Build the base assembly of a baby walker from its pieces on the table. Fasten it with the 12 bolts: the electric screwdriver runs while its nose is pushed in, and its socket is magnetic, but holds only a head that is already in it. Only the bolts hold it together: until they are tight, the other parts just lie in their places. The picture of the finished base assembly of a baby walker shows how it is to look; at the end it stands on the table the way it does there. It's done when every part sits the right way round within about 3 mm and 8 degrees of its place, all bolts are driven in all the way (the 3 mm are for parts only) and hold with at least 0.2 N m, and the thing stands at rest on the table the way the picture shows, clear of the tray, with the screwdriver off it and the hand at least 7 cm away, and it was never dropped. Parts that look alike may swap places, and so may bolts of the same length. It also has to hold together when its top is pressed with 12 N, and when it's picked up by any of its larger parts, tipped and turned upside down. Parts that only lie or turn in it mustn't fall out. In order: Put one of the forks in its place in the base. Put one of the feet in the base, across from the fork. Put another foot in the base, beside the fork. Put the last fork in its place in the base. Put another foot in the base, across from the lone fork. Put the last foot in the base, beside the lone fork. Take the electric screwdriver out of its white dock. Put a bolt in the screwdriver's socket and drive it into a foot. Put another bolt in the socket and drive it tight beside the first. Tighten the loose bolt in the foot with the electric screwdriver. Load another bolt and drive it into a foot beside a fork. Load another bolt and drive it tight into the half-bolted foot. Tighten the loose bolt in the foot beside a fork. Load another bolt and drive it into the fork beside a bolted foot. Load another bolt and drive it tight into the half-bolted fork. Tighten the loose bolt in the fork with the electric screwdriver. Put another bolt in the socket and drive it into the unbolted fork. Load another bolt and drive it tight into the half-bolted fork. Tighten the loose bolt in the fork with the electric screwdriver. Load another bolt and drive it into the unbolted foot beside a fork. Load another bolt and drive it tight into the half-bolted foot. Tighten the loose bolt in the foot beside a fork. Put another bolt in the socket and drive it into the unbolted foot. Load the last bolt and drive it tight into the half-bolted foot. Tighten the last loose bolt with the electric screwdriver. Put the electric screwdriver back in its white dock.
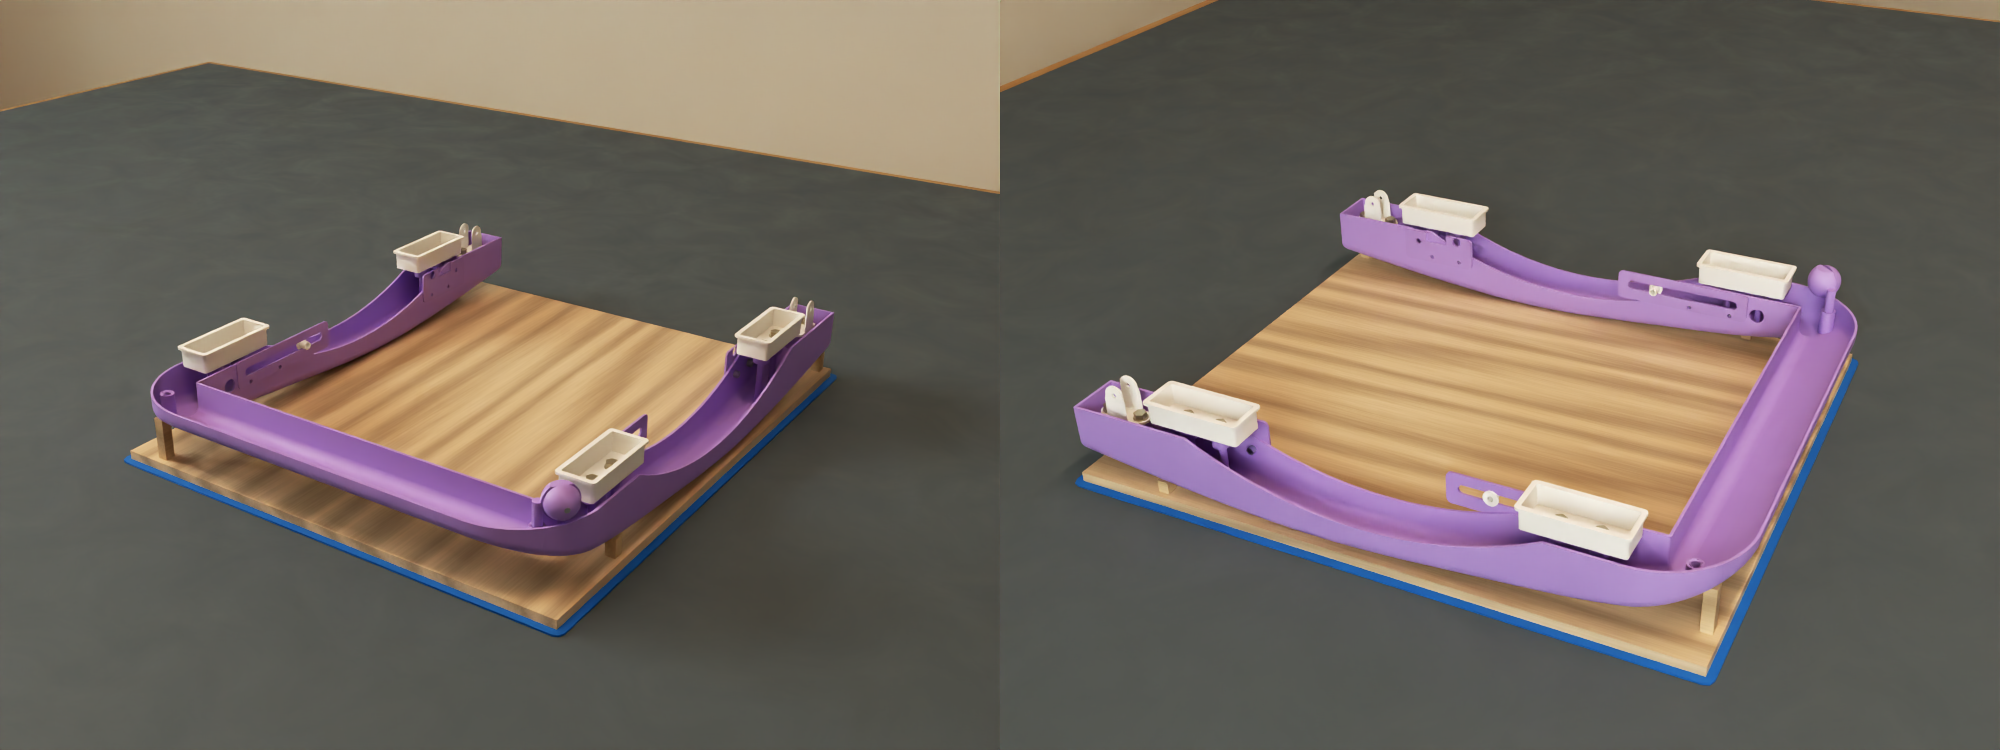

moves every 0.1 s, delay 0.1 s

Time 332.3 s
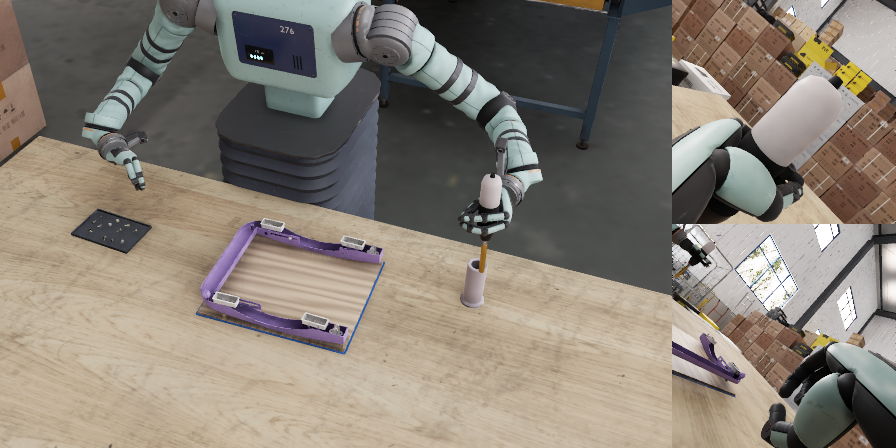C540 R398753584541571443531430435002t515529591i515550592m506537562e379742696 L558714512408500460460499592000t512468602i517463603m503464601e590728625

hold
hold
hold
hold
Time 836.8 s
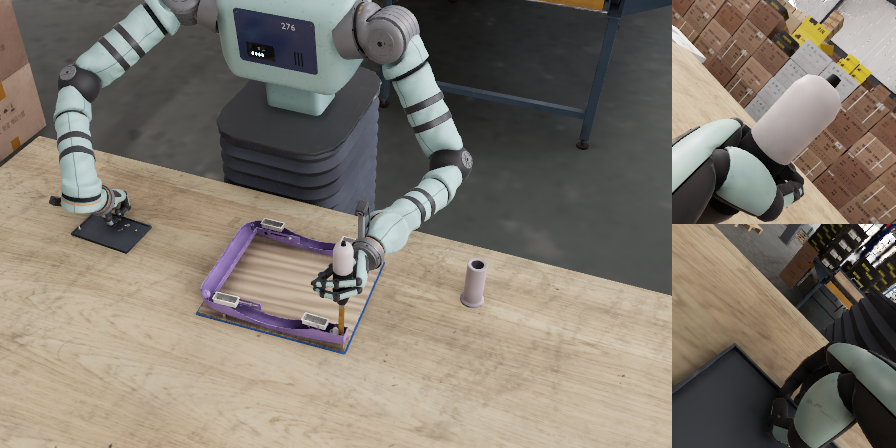C540 R379781589498599510539491592000t515534590i516548590m505536562e360715628 L494736492408499461461497592000t513468602i517463603m503464601e563743593

Ri500497501
Ri500497502
Rt500499500
Ri500497502
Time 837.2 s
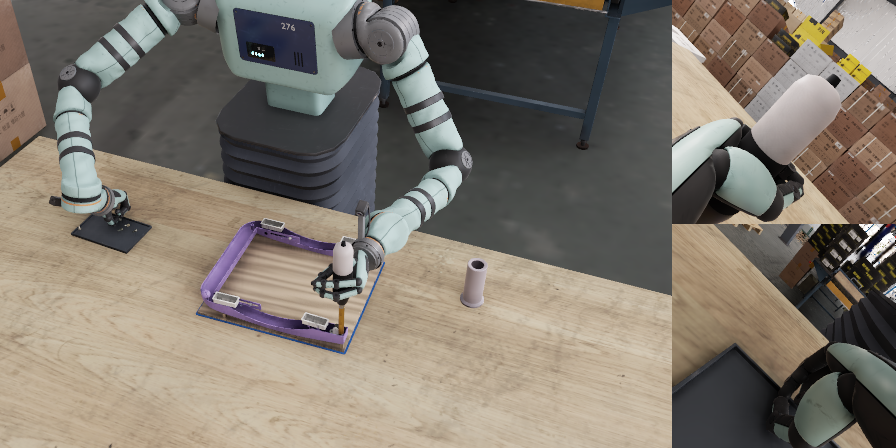C540 R379781589498599510539491592000t515535591i516545590m505536562e360715628 L494736492408499461461497592000t513468602i517463603m503464601e563743593

Rt500502499i500501501
Rt501505498i500499500m500501498
Rm501500497
hold
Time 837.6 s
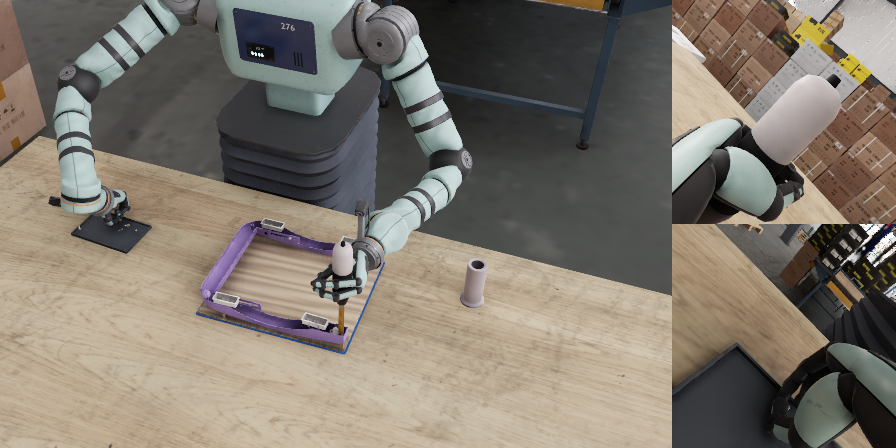C540 R378781589498599510539491592000t515535591i516544590m505536562e360715628 L494736492408499461461497592000t513468602i517463603m503464601e563743593

R501501501m500500497
hold
Rm500500497
hold
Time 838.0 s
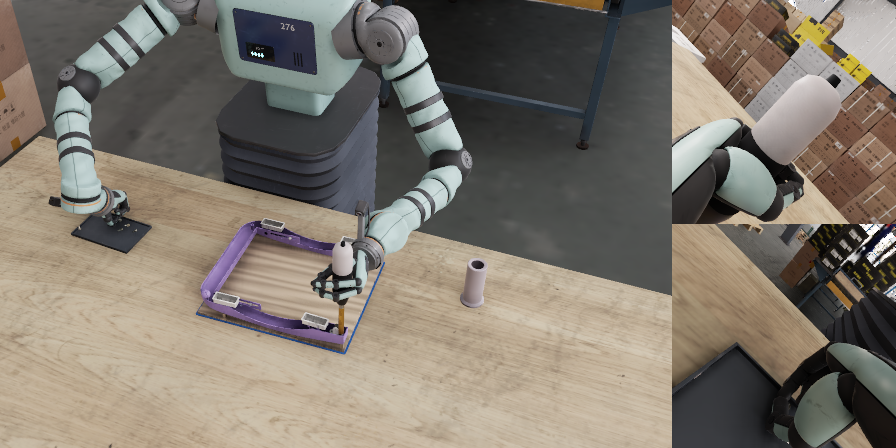C540 R378781589498599510539491592000t515535591i516544590m505537557e360715628 L494736492408499461461497592000t513468602i517463603m503464601e563743593

Rm500500498
R501500501m500501499
R501499501m500501499
R501498500i500499500
R501497500
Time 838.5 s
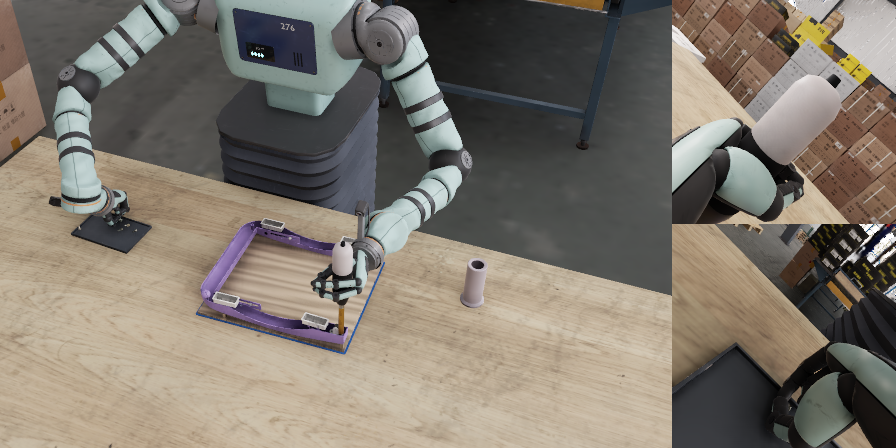C540 R379781589498599510539491592000t515535591i516544590m505537555e360715628 L494736492408499461461497592000t513468602i517463603m503464601e563743593

R500495500
R500494500
R500495501
hold
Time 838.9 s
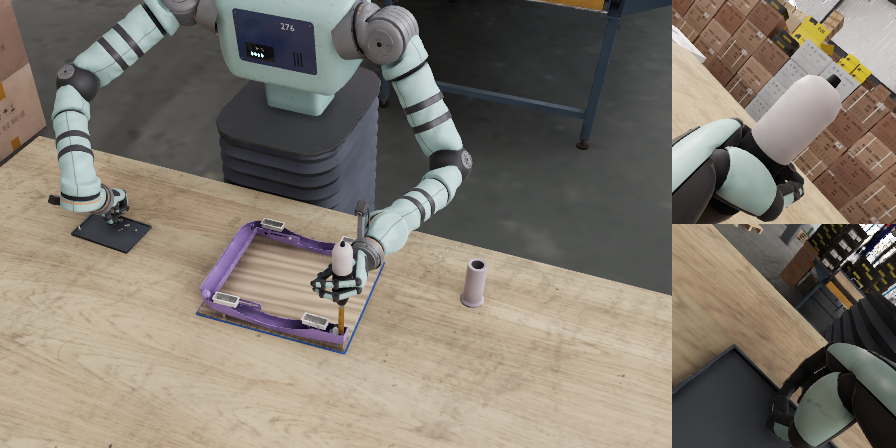C540 R379779589498599510539491592000t515536591i516545591m505537555e360714628 L494736492408499461461497592000t513468602i517463603m503464601e563743593

hold
hold
hold
hold
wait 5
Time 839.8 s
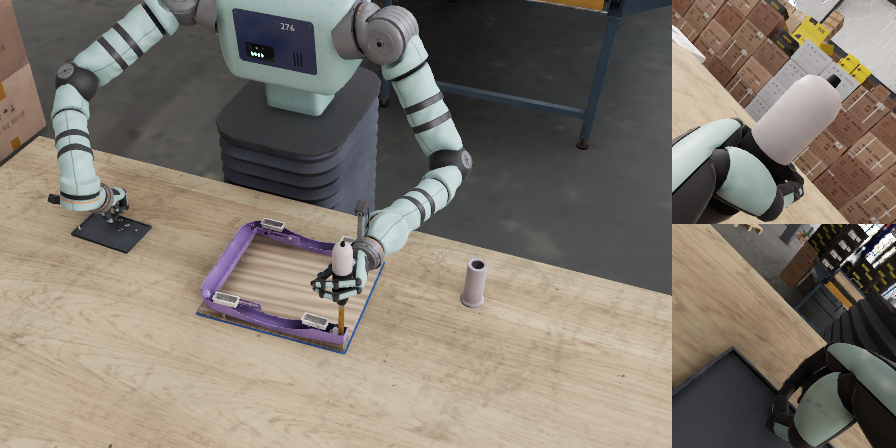C540 R378779589498599510539491592000t515536591i516545591m505537555e359714628 L494736492408499461461497592000t513468602i517463603m503464601e563743593

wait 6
Rt500503498
Rt500501499i500499500m500500501
Rt500497499i500503500m500500502
Rt500493500i499505501m500498504
Ri499505501m500500503
Rm500500505
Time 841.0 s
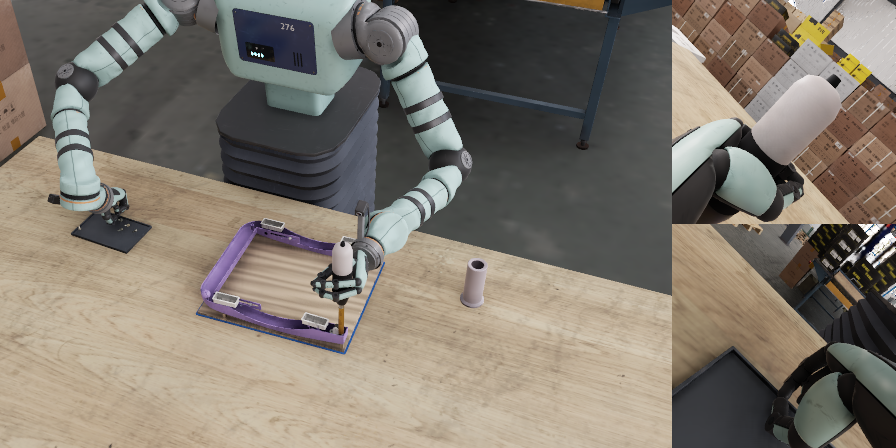C540 R378779589498599510539491592000t515533590i516547591m506537557e359714628 L494736492408499461461497592000t513468602i517463603m503464601e563743593

Rm500500502
Rm500500502
Rm500500502
R501498501
R501497500500499500500
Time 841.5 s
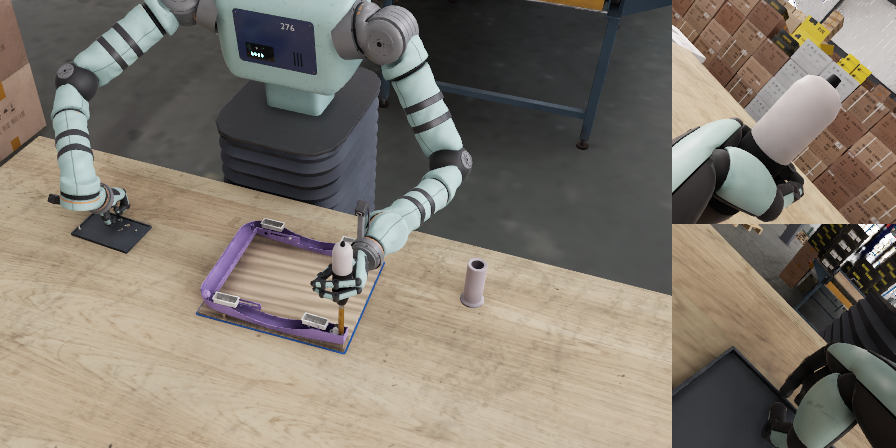C540 R378779589498599510539491592002t515529591i515550592m506536561e359714628 L494736492408499461461497592000t513468602i517463603m503464601e563743593

R501494499499496501500
R503490499499494501500
R504487498499491501500
R505487496499487502500
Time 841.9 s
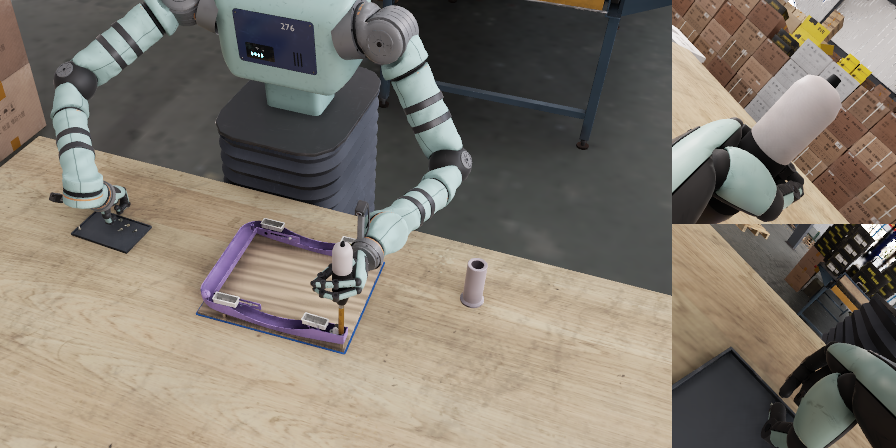C540 R379777588497600509534492594002t515529591i515551592m506536563e359712627 L494736492408499461461497592000t513468602i517463603m503464601e563743593

R506489495498485503500e503488488
R507490494498484503500
R507493494498483503500e505488486
R507496495498483503500
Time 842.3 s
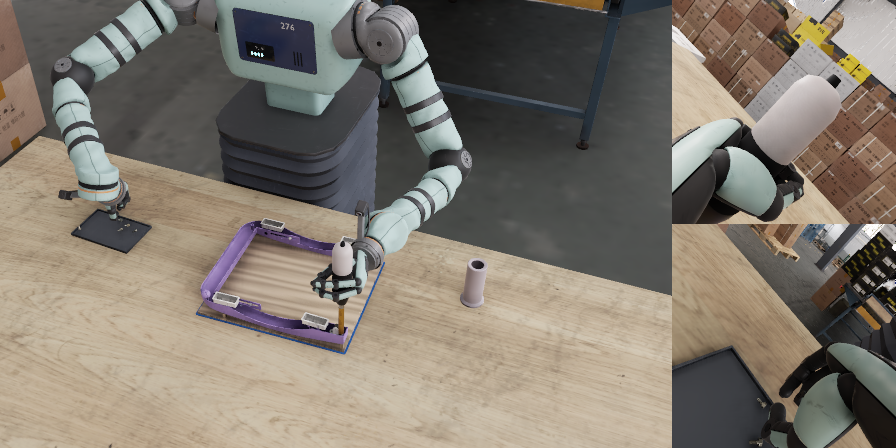C540 R381772586491599505513496599002t515529591i515551592m506536563e360708623 L494736492408499461461497592000t513468602i517463603m503464601e563743593

R507498495498483503500
R507501494498483503500e507500490
R506504494498484503500
R505506496498485502500e508501492 L500498501
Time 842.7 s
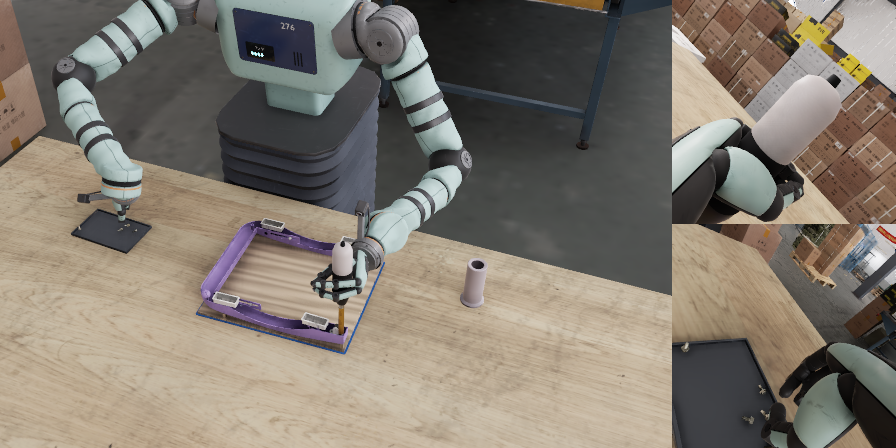C540 R384772583486599499486499599002t515529591i515551592m506536563e362706618 L494736492408499461461497592000t513468602i517463603m503464601e563743593

R503507497499487502500
R501508498499491502500
R500507499499495501500
R498503500
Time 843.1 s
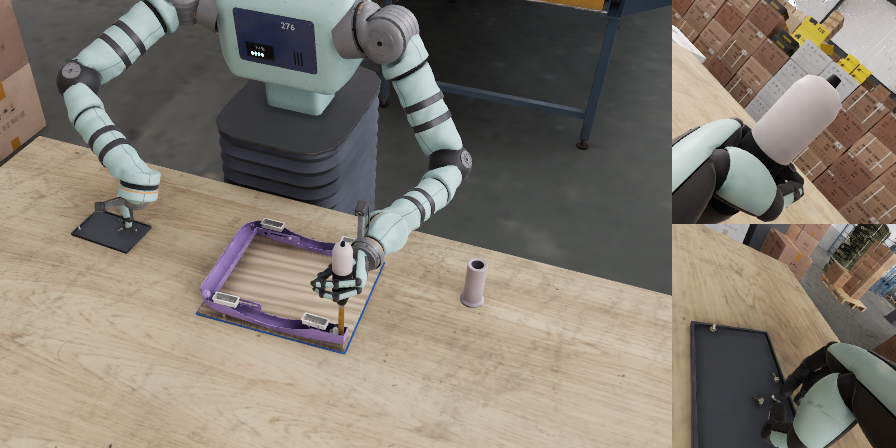C540 R386776580483598495468500595002t515529591i515551592m506536563e365707616 L494736492408499461461497592000t513468602i517463603m503464601e563743593

R499501501499499500500
hold
R500499501500500500500
hold
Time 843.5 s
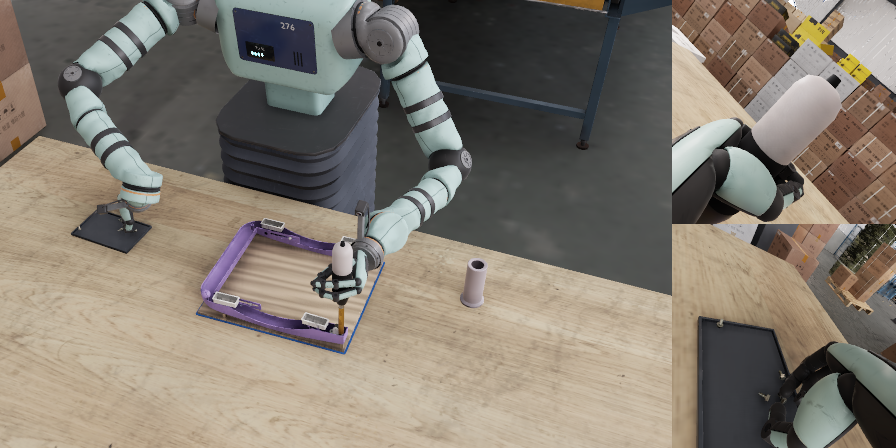C540 R385777580483598493465500594002t515529591i515551592m506536563e365708617 L494736492408499461461497592000t513468602i517463603m503464601e563743593

hold
hold
hold
hold
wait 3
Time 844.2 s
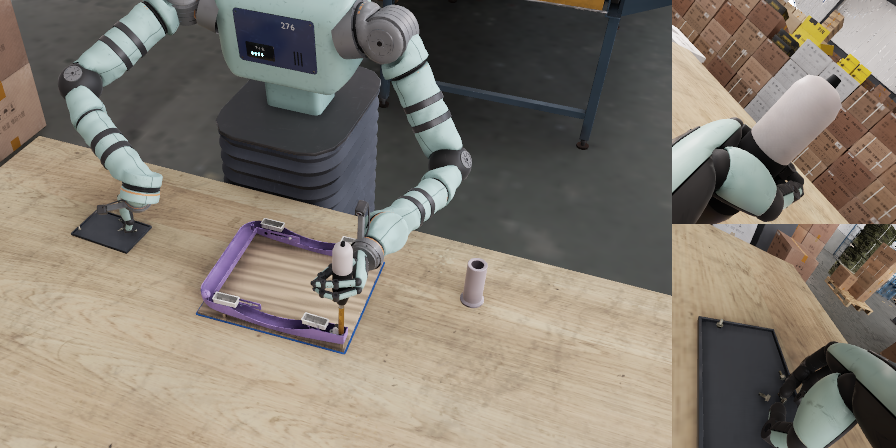C540 R385777580483598494465500594002t515529591i515551592m506536563e365708617 L494736492408499461461497592000t513468602i517463603m503464601e563743593

hold
hold
hold
hold
hold
hold
Li498521486
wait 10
R499499501
R497499501
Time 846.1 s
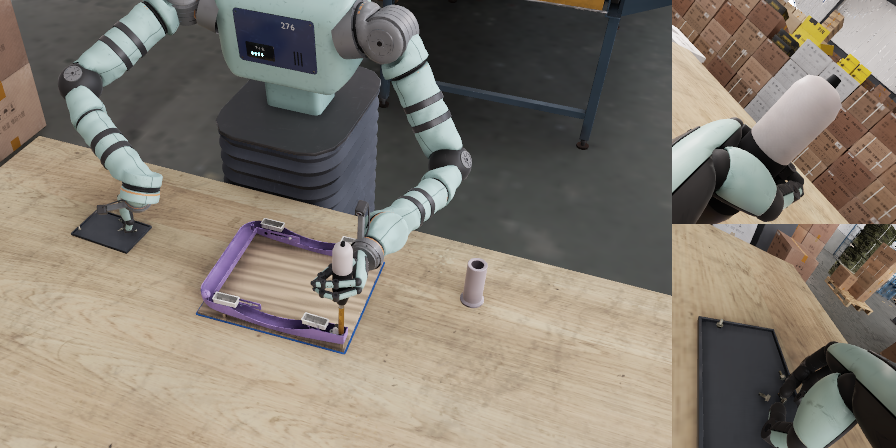C540 R385777580483598494465500594002t515529591i515551592m506536563e365708617 L494736492408499461461497592000t513468602i517463603m503464601e563743593

R494500501
R492502501
R493503501
R495504501
